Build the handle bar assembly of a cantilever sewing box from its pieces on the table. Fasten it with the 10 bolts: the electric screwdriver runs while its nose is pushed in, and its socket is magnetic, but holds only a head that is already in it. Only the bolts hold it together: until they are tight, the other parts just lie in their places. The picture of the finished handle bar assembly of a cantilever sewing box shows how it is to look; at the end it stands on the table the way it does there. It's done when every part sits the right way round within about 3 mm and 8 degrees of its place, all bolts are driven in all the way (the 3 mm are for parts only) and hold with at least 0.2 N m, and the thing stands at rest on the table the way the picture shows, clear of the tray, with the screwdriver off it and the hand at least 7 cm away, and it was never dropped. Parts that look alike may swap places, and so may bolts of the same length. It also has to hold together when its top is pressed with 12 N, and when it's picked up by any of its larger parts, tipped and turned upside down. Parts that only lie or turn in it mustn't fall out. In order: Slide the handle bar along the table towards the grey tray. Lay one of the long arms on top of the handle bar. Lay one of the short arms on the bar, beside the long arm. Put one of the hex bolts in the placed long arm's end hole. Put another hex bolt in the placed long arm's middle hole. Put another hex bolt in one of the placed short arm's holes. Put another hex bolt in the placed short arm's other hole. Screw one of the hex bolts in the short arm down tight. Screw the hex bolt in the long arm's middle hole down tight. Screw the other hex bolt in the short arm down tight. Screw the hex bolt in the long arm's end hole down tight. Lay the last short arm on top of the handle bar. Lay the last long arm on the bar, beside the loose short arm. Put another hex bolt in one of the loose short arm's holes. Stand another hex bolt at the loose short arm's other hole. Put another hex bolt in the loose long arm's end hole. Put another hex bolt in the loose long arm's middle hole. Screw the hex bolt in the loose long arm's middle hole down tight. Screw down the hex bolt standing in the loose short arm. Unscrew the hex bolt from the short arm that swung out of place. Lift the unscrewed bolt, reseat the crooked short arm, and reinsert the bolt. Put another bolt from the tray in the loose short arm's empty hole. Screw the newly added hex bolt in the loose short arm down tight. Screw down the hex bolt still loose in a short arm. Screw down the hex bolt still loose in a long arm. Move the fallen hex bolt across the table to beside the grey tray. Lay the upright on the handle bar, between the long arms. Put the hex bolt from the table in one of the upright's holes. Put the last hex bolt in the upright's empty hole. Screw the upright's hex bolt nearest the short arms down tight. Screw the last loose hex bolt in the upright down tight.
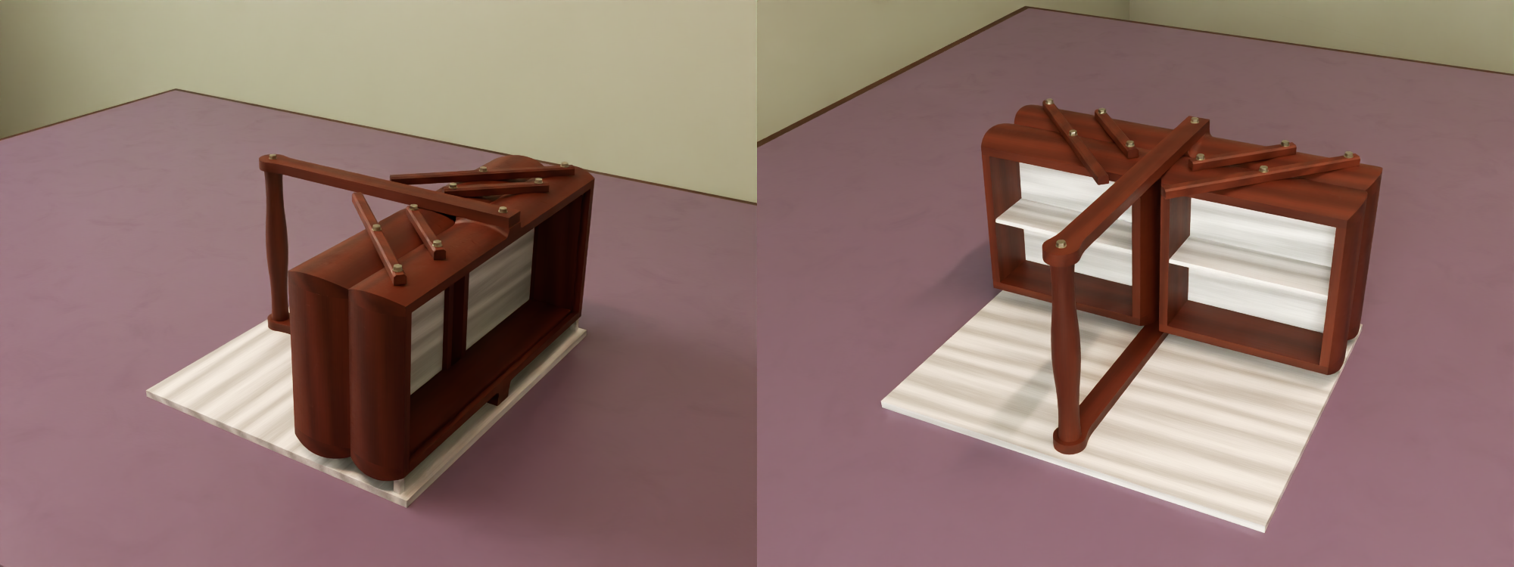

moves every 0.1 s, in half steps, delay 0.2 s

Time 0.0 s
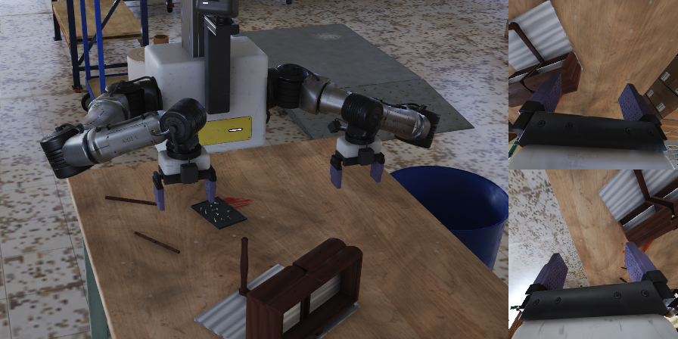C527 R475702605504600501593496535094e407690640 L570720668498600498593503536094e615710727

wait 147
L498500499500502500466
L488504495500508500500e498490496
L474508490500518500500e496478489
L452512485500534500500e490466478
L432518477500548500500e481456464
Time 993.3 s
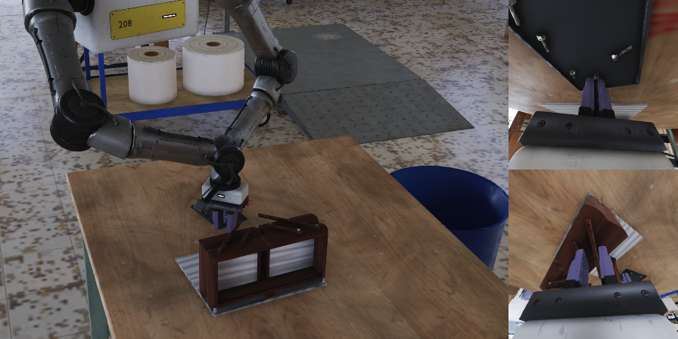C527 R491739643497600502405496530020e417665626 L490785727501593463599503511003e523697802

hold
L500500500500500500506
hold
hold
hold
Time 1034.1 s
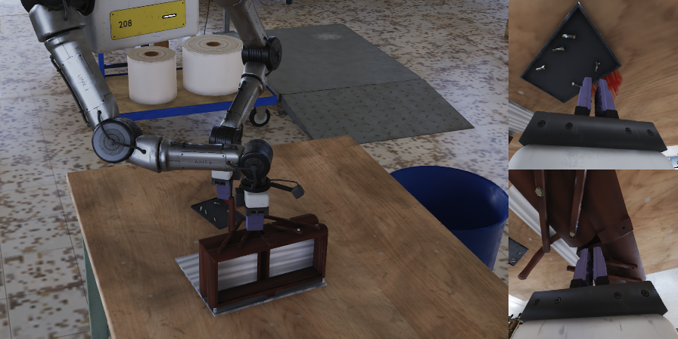C527 R508748654501600496512496401006e428696668 L489780753501600498523502597010e513694819

hold
R497504500
R497502500e504502514
R499500502
R500498500e505504515
R500496500
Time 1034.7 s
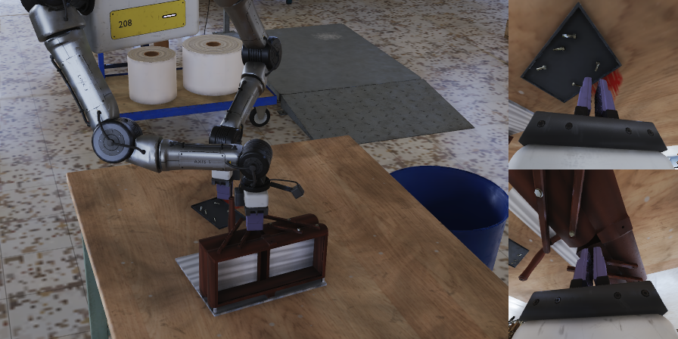C527 R508748654501600496512496401006e428697670 L489780753501600498523502597010e512693819

R499494502
hold
hold
hold
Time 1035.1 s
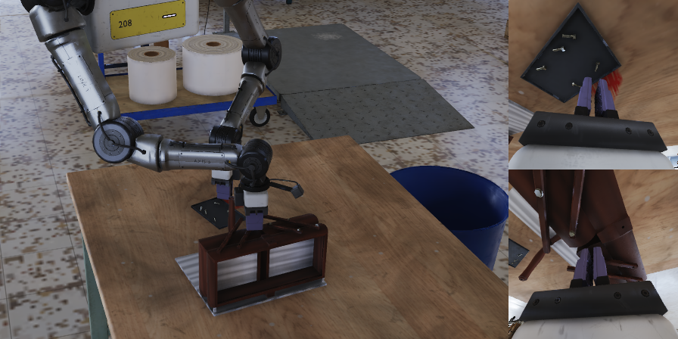C527 R508748654501600496512496401006e428697672 L489780753501600498523502597010e513694819

hold
hold
hold
hold
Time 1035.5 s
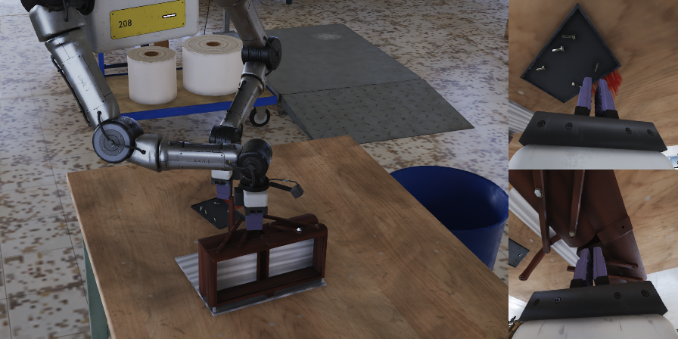C527 R508748654501600496511496401006e428697672 L489780753501600498523502597010e513694819

hold
hold
R501494498
hold
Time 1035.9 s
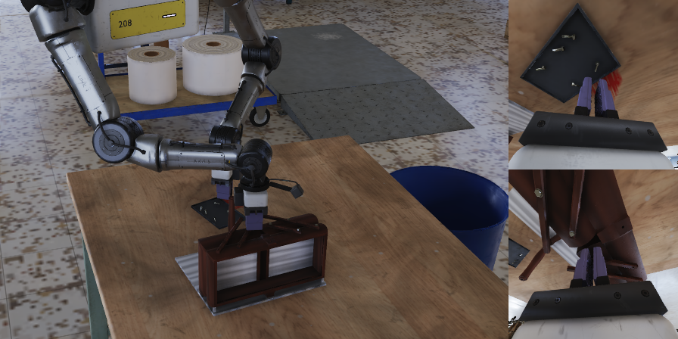C527 R508748654501600496511496401006e428697672 L489780753501600498523502597010e513694819

hold
R501494498
hold
hold
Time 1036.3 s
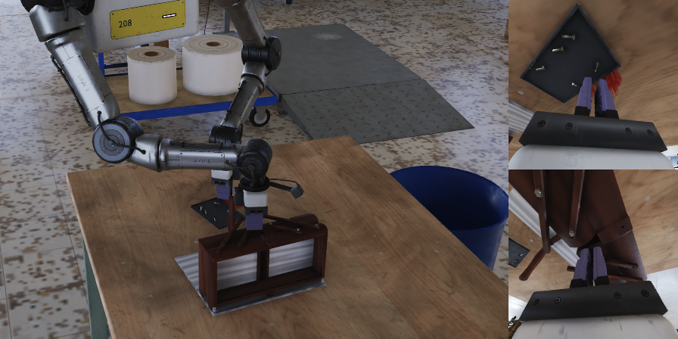C527 R508748654501600496511496401006e428697671 L489780753501600498523502597010e513694819

hold
hold
hold
hold
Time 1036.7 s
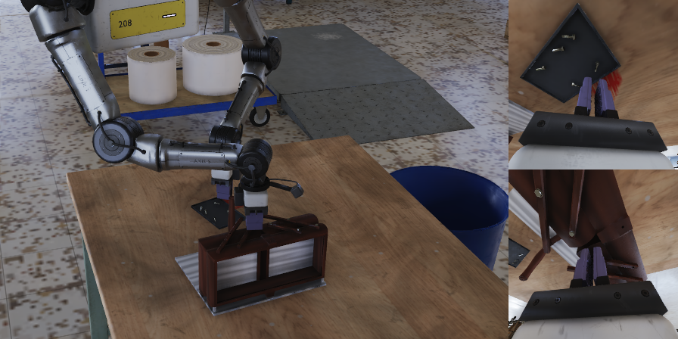C527 R508748654501600496511496401006e428697671 L489780753501600498523502597010e513694819

hold
hold
hold
hold
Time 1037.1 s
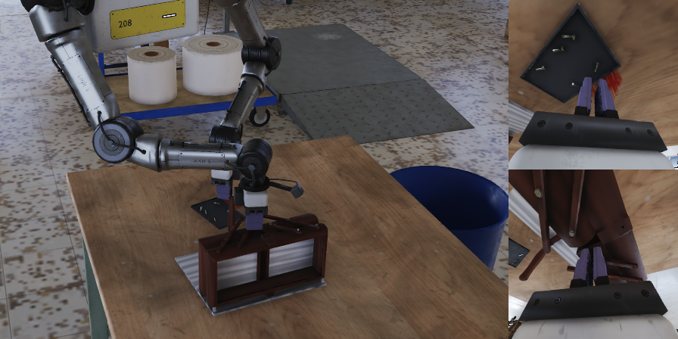C527 R508748654501600496511496401006e428697671 L489780753501600498523502597010e513694819

hold
hold
hold
hold
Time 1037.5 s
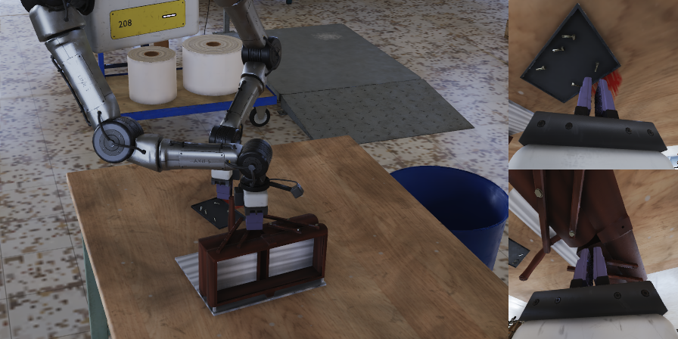C527 R508748654501600496511496401006e428697671 L489780753501600498523502597010e513694819

hold
hold
hold
hold
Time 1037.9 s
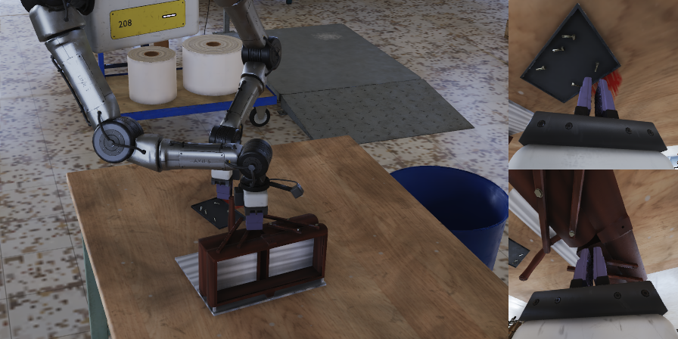C527 R508748654501600496511496401006e428697671 L489780753501600498523502597010e513694819

hold
hold
hold
hold
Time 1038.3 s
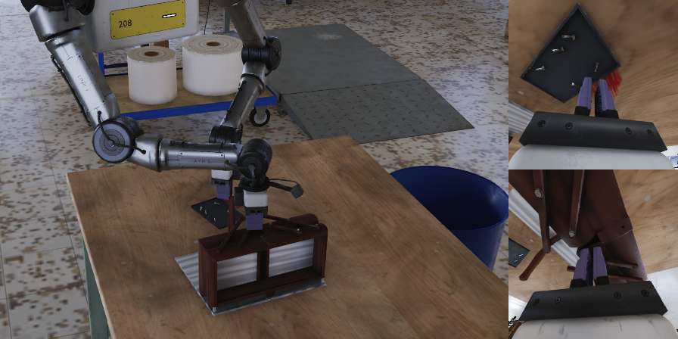C527 R508748654501600496511496401006e428697671 L489780753501600498523502597010e513694819

hold
hold
hold
hold
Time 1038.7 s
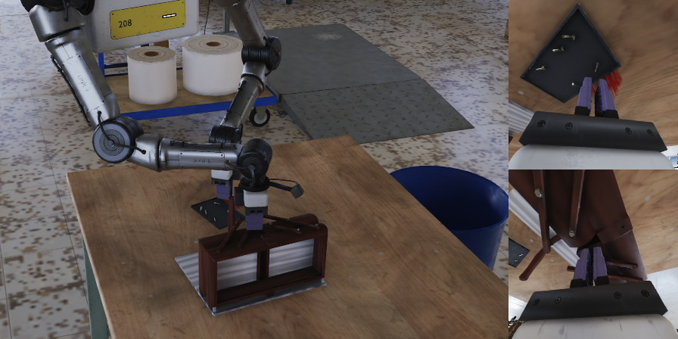C527 R508748654501600496511496401006e428697671 L489780753501600498523502597010e513694819

hold
hold
hold
hold
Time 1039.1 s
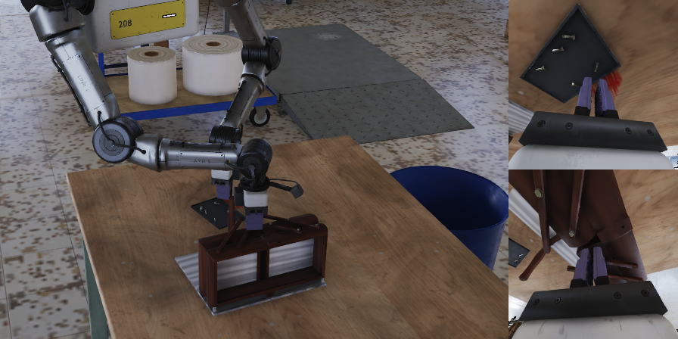C527 R508748654501600496511496401006e428697671 L489780753501600498523502597010e513694819

hold
hold
hold
hold
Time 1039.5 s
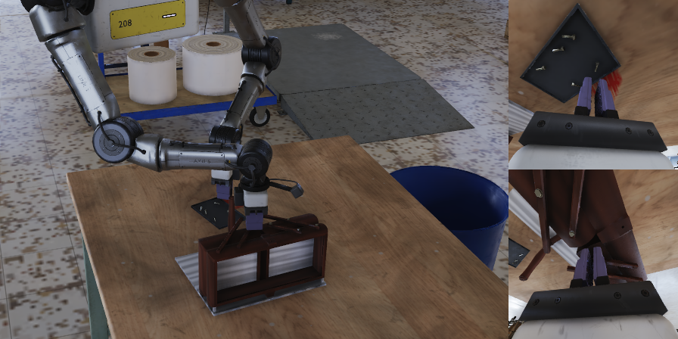C527 R508748654501600496511496401006e428697671 L489780753501600498523502597010e513694819

hold
hold
hold
hold
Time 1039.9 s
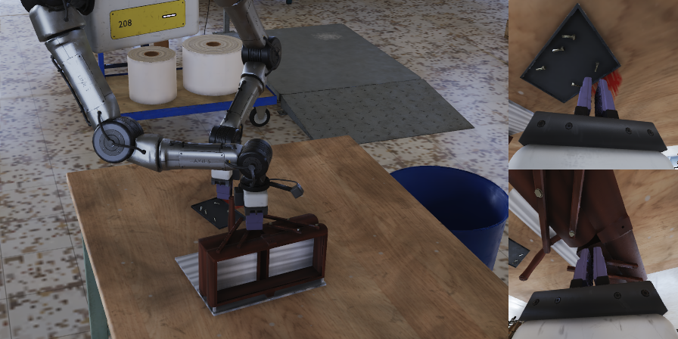C527 R508748654501600496511496401006e428697671 L489780753501600498523502597010e513694819

hold
hold
hold
R501494498500500503514 L501500498500500497500
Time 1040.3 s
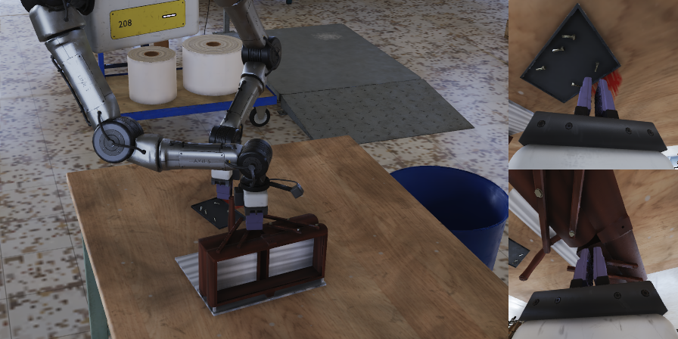C527 R508748654501600496511496401006e428697671 L489780753501600498523502597010e513694819

R501496498500500503509 L500502500498500490500
L500508500494500479500
R497500500500500500500 L500516500489500464500e458514503
R496504502 L498518499490500457500
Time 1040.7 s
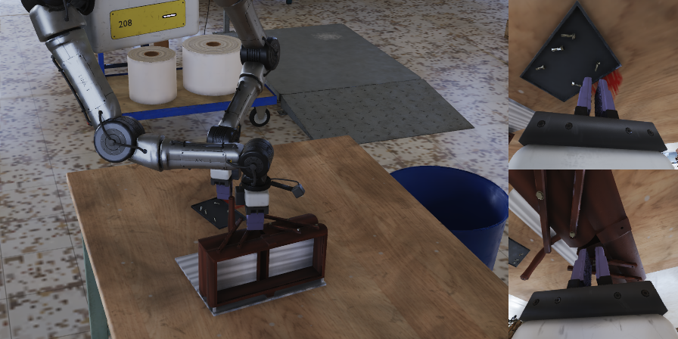C527 R509747654500600496511496401015e429697671 L489781753509600496523502597010e510694819

L497516500492500464500
R500502500 L498514499493500475500
L500512500
R500498500500496500500 L500508500
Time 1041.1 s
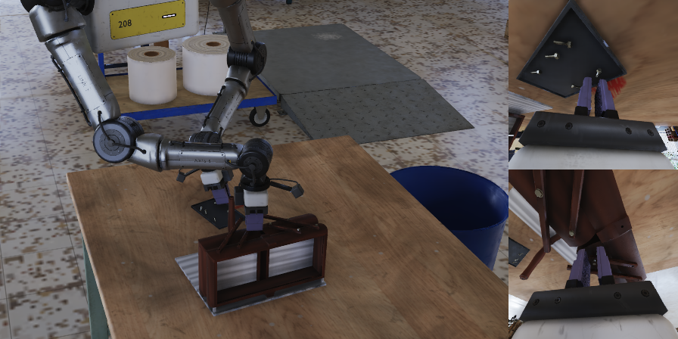C527 R508747654500600496511496401015e429697671 L488785753535593489523503597010e500697819

R500488500500486500500 L502506501
R500478500500478500500 L500504500
R500474500500472500500 L500504500
R498476499500474500500 L500504500501500498497
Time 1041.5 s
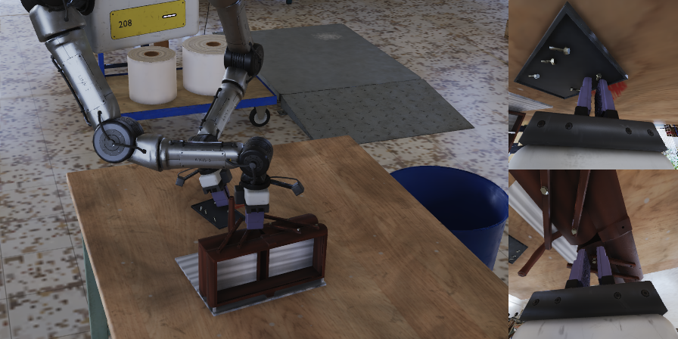C527 R508745654500600496520496402015e429697670 L489785753535593489523503597010e499698819

R500480500500482500500
R500488500500490500500 L500504500500500500500
L502504504500500500497
R499500502500498500500
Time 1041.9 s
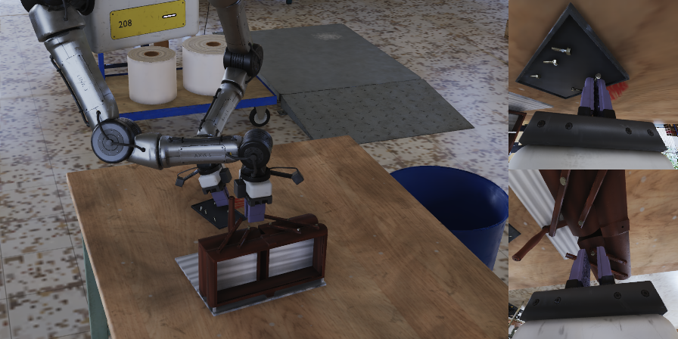C527 R509741654501600496534496406015e428696668 L488785753535593489523503597004e499698819

hold
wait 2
L502504504500500500506
hold
hold
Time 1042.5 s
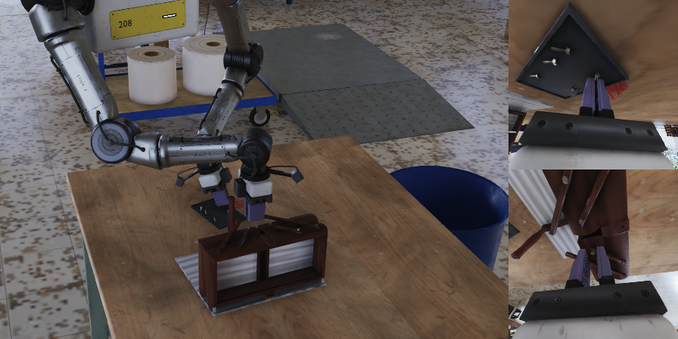C527 R509741654501600496535496407015e428696668 L488785753535593488523504597001e499698819

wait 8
R500500500500500500505
R502500501500494500500
R502498501500486500500
R503496503497470500500
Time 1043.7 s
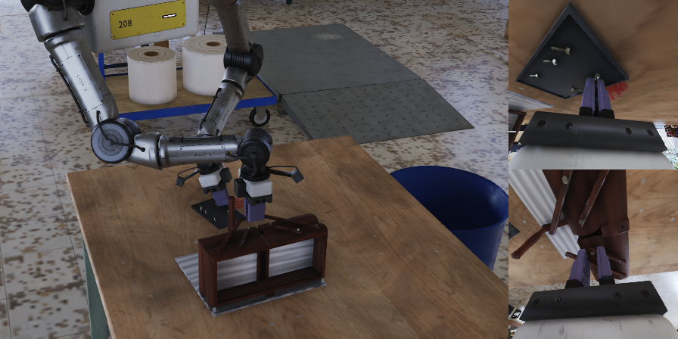C527 R509741654501600496536496407015e428696668 L488785753535593488523504597002e499698819

R502494504496452499500
R502494504494440498500e493490472
R505492504494436498500 L500504503
R505492504494436498500 L500490503503502500500
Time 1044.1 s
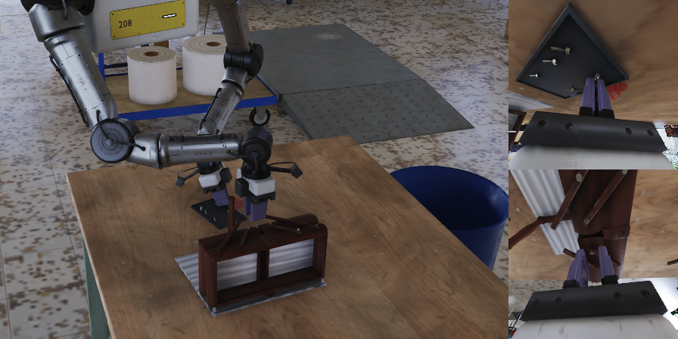C527 R510740654504600494565493424020e427695664 L488785753535593488523504597002e499698819

R503492505494434498500 L502470501
R500494506496434499500e494486468 L499462492503512497500
R502494504496434499500 L494468476505530491500
R500494503494434500500 L490478460508546488500e522510472
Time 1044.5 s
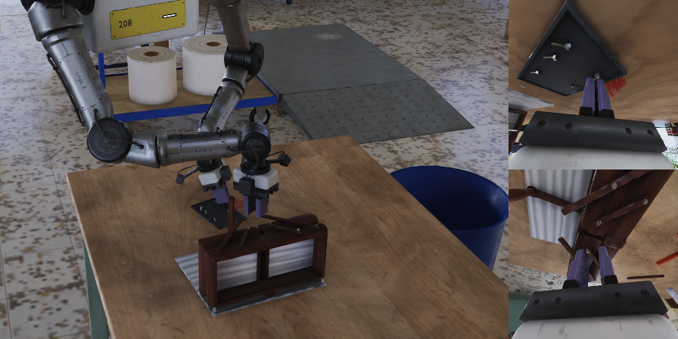C527 R511738656509599492593489464020e426692658 L488780753535593488527502596002e500697820

R498496506494436500500 L486488450511556488500
R498498509494434500500 L485492447512562486500
R496500507493434502500 L481492449512562486500
R496500507493434502500 L483492450513560485500
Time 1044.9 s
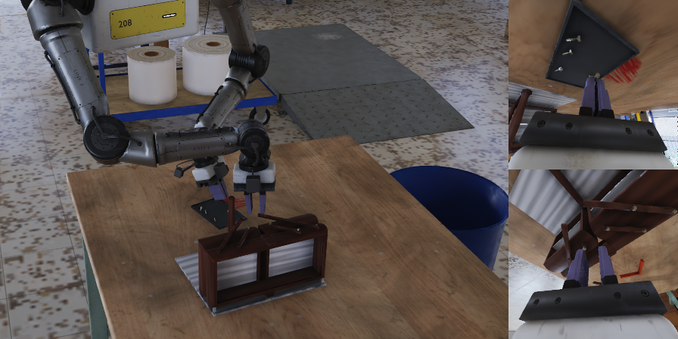C527 R512737658513599493598488514020e425689653 L486777742538590480562491578002e505700813

R495500506493434502500e498482472 L487492451512560484500e524514455
R493500508493436502500 L489490453513560482500
R493502508493436505500 L489490455513560479500
R491504511493434505500 L486490456513558479500
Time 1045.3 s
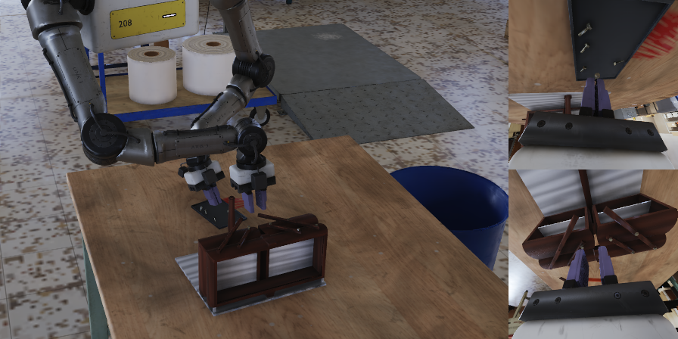C527 R511737660514599494583491555020e424685647 L482775733538588472586478546002e509703803

R489504509495434503500 L487488457513558477500e521508452
R488504508495434503500 L489488455511558475500
R486504507493434505500 L490488457513558474500
R484506510493434505500e500478476 L490488460514556472500
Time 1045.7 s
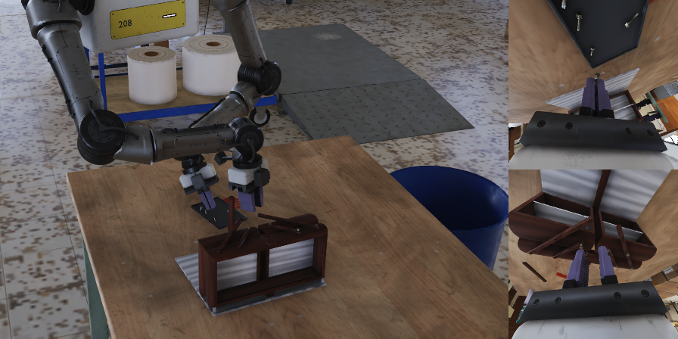C527 R509738663514599496547497588020e423682643 L479773723538585464592460502002e513705793

R482506508495436506500 L490488460512554471500
R482504508495436506500 L492488461512554471500
R481506510495434506500 L492488464512554468500e520498451
R481508510495434506500 L494486465512554465500
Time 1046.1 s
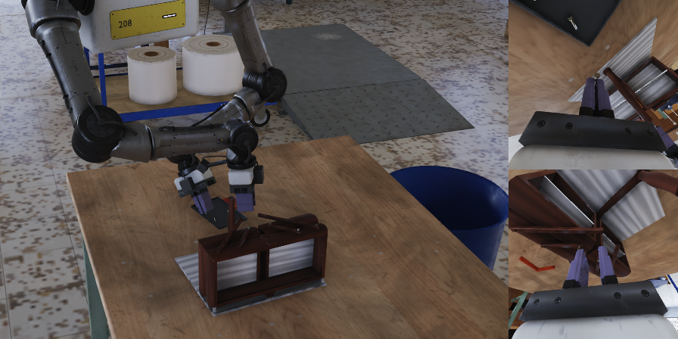C527 R504739666512599498493503600020e423678638 L476770713539580454570442457002e516705784

R481508507495434506500 L495486463513552464500
R479508508496434505500 L495486466513550464500
R478510510498434506500 L492486469512550462500
R476510509498436506500 L494486471512550462500
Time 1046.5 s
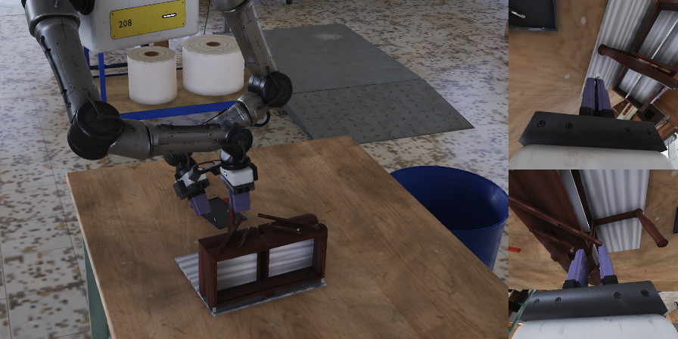C527 R499741668509600499446506584020e422674635 L474767706540574446530434431002e520705773

R475508507496436507500e502476483 L497488470513548461500e517490451
R473508506498434506500 L497486470512548460500
R472510505498434506500 L497486470511546457500
R468512506499434507500 L498486475511544454500
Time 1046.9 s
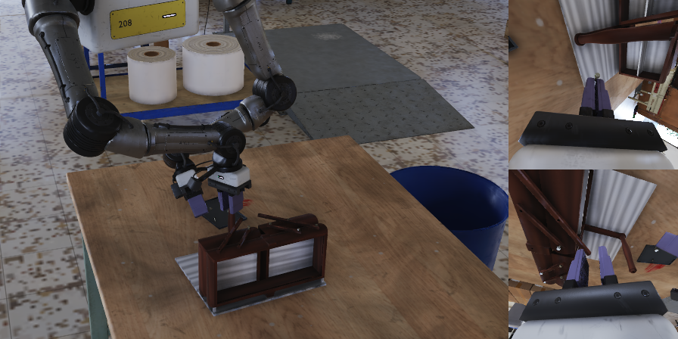C527 R492743669505600500412504548020e422669631 L473765699539568438483439423002e523703763

R468512506500434506500 L500484473511544454500
R468512506500436506500 L501484472511544454500
R469510505500440506500 L503486473510542453500e514484451
R473508506500448506500 L501488474508542451500
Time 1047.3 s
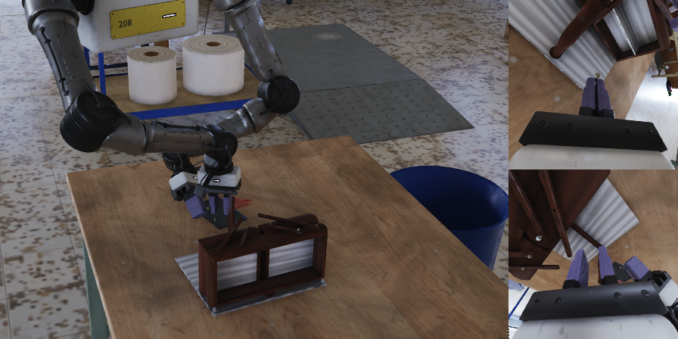C527 R485745670501600500400501506020e421666628 L473762695539561431444456430002e525700754

R478508504500456506500 L502488470510544450500
R485506502500468503500e507486495 L505490467510538455500
R490502502500480503500 L509492463508528467500
R493500502 L512494462504516480500
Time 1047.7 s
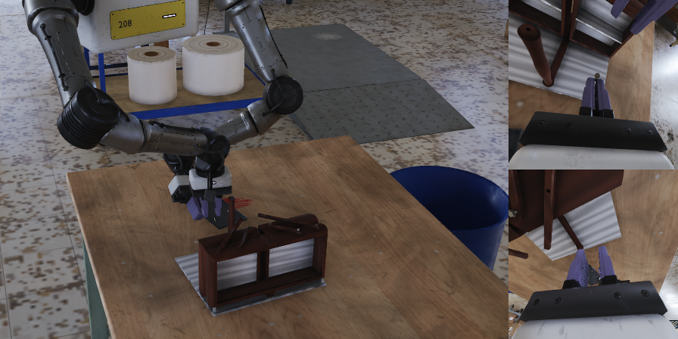C527 R479747671497600500406497467020e422663627 L474760688536551422412491454002e528696744

R499500502500498500500 L515498462501508493500
L511500467
L507500477500500500500e502492483
L504500490
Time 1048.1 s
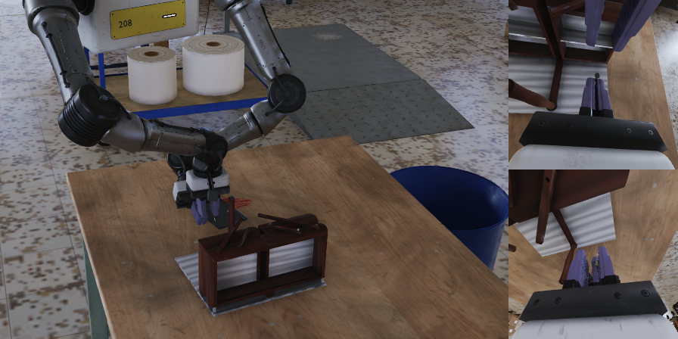C527 R479747671496600499407496463020e422662627 L477759680534549420408500461002e529693738

hold
hold
L500500500
hold
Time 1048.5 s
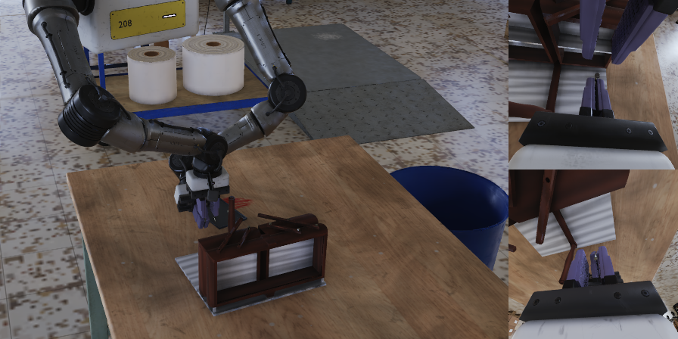C527 R479747671496600499407496463020e422662627 L477759679534549420408500461002e529693737

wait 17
R500502500
R499510504
R496520507
R495524509 L500500500
R495524509
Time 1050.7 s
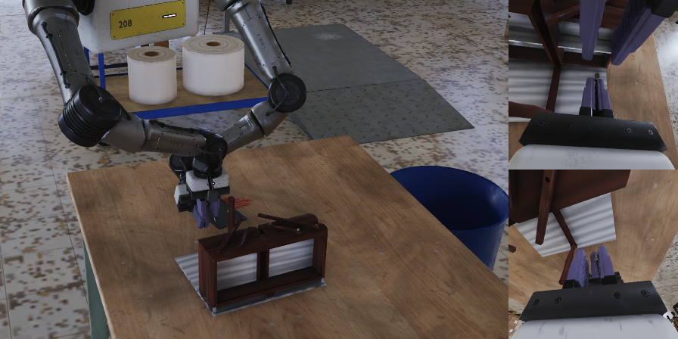C527 R478750671496600499407496464020e422664628 L477759679534549420408500461002e529693737

R496520507
R498514506
hold
hold
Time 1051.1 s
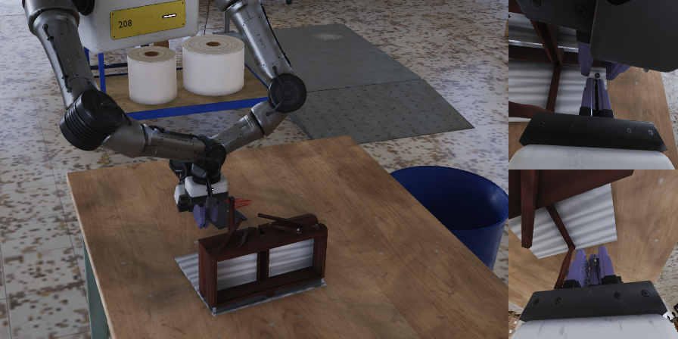C527 R478754673496600499407496464020e422667629 L477759679534549420408500461002e529693737

R500500500500500500480
hold
hold
hold
hold
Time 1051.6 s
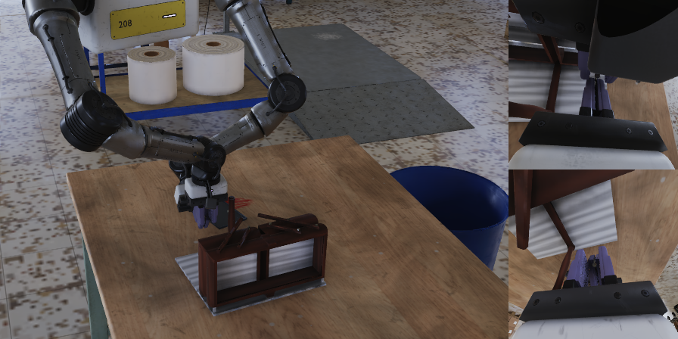C527 R477754673496600499407496464014e422667629 L477759679534549420408500461002e529693737

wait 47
L500500500500500500514
L500500500500500500512
hold
hold
hold
hold
hold
hold
